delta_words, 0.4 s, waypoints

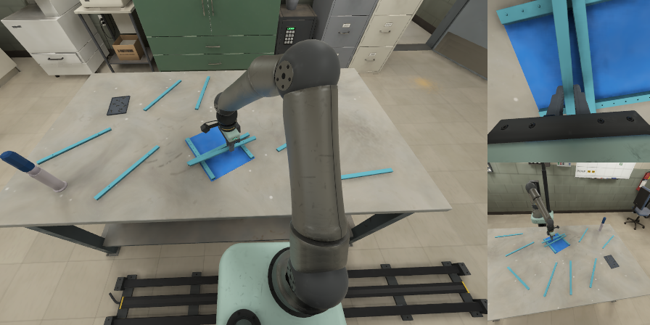R -58 627 523, 1 100 1, -46 0 89, 16. Base. Camera 671, 0 82 57, 100 0 0

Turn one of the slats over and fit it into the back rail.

R left 1 down 14 near 1 tipaway 0 close 16
